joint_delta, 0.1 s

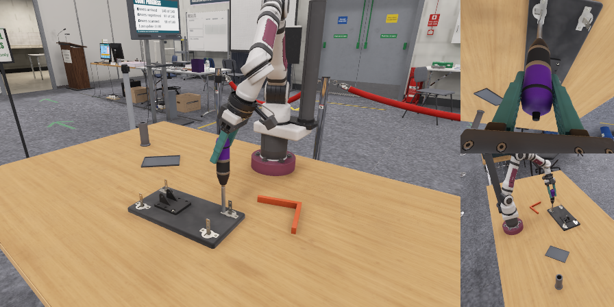R joints -22 25 102 -47 73 98, 381 52 945, 7 -41 -91, 99 17 0, 36. Camera 907 504 1232, -73 -57 -38, -62 79 0

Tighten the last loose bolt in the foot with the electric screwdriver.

R501502503502493504490
